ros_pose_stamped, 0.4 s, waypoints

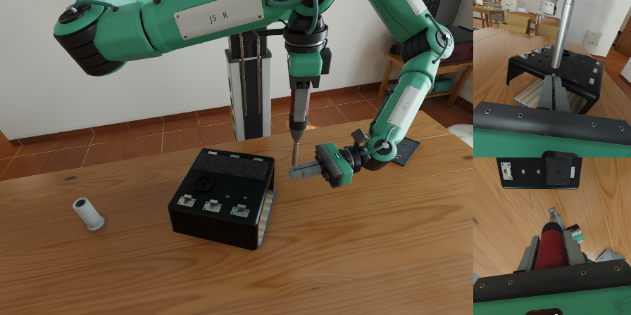R 542 -21 340, 0 1 -100, -96 26 0, 36. L 541 -16 155, 0 -100 -8, -100 0 0, 2. Camera 963 -194 624, -74 7 -67, 16 98 -8
right_pose: {position: {x: 0.5415, y: -0.0212, z: 0.3399}, orientation: {x: -0.606, y: 0.795, z: 0.002, w: 0.002}}
right_gripper: {position: 0.0364}
left_pose: {position: {x: 0.5407, y: -0.0156, z: 0.1550}, orientation: {x: 0.520, y: -0.521, z: 0.477, w: 0.480}}
left_gripper: {position: 0.0016}

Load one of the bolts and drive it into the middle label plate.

right_pose: {position: {x: 0.5413, y: -0.0260, z: 0.3331}, orientation: {x: -0.606, y: 0.795, z: 0.002, w: 0.003}}
right_gripper: {position: 0.0004}
left_pose: {position: {x: 0.5405, y: -0.0156, z: 0.1551}, orientation: {x: 0.520, y: -0.521, z: 0.477, w: 0.480}}
left_gripper: {position: 0.0002}
